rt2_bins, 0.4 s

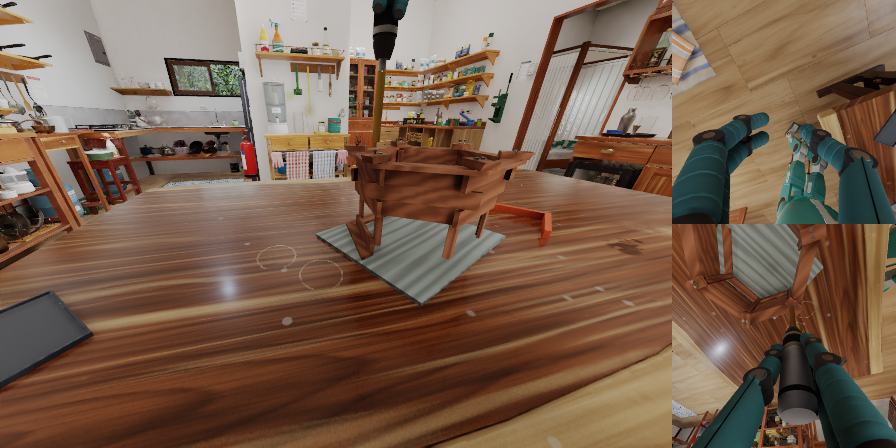R 378 -359 365, 21 9 -97, -63 78 -6, 18, tips 0 -7 154, 12 27 158, -12 29 158. L 419 524 292, 0 0 -100, 55 -83 0, 33, tips 0 26 146, 12 -24 147, -12 -24 146. Base. Head -44 25. Camera 168 -64 231, 65 -63 -42, -69 -72 0

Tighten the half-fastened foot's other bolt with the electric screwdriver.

0 129 128 128 128 128 128 248 129 128 128 128 128 128 128 128 128 128 128 128 128 128 128 188 128 128 128 128 128 128 128 128 128 128 128 128 128 128
